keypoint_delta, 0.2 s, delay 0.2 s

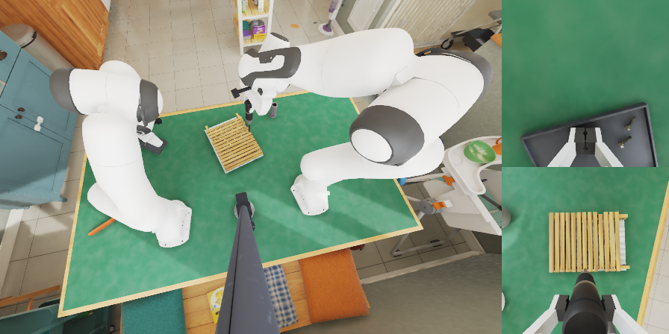R -10 607 536, -37 91 -18, -44 0 90, 36. L -571 868 524, 13 98 14, 76 0 -66, 2. Camera 887, 0 93 36, 100 0 0

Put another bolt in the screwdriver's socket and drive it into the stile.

R501507500484500532515501468 L500500500503500497497500503
